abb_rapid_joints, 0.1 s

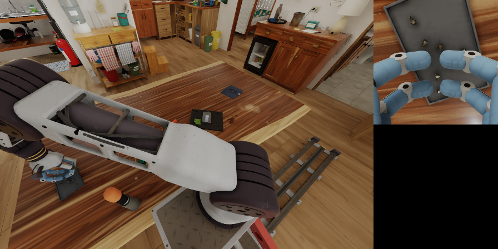R joints -44 64 66 9 57 -43, 747 503 792, -17 2 -99, 14 99 0, 8, tips 18 -12 130, 18 12 130, -18 12 131, -18 -11 131. Torso joints 422. Base. Head -34 50. Camera 270 147 1388, 53 -36 -77, -56 -83 0
MoveAbsJ [-44.1,64.3,65.5,9.3,56.6,-43.3], vmax, fine, tool0;
g_MoveTo 7.9;
Set_thumb [18.4,-11.9,130.5];
Set_index [18.4,12.0,130.5];
Set_middle [-18.4,12.0,130.8];
Set_ring [-18.4,-11.2,130.6];
Set_torso [422.0];
Set_base [0.0,0.0,0.0];
Set_head [-34.1,50.0];

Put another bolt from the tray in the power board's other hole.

MoveAbsJ [-44.2,64.3,65.6,9.2,56.5,-42.9], vmax, fine, tool0;
g_MoveTo 8.1;
Set_thumb [18.4,-11.4,131.0];
Set_index [18.4,11.3,131.0];
Set_middle [-18.4,12.1,130.7];
Set_ring [-18.4,-11.3,130.5];
Set_base [0.0,-0.1,0.0];
